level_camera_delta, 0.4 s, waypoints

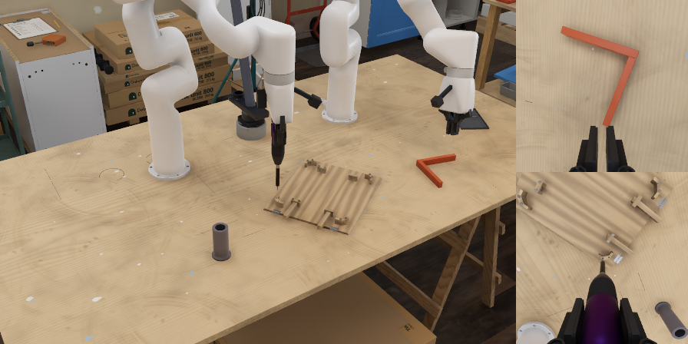R 52 750 1361, 1 100 2, 14 2 -99, 35. L 589 864 1605, -4 96 -28, -59 20 78, 8. Camera 983, 0 54 84, 100 0 0

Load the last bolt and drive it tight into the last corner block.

R498505501500499500466 L573501574512517485501
